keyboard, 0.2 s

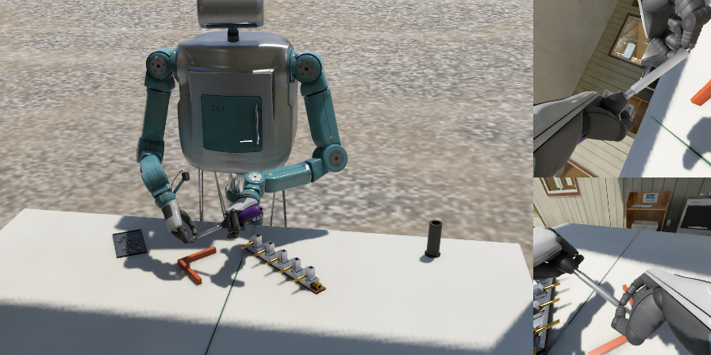R -232 990 1644, 64 77 8, -11 20 -97, 0, tips 18 38 106, 19 57 107, 6 45 63. L -100 952 1566, 9 68 -72, 47 61 64, 0, tips 35 -63 103, 20 -36 69, 6 -37 67. Base. Camera 1841, -1 43 90, 100 2 0

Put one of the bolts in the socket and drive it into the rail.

R> z3 thumb 0 -1 0 index -1 1 0
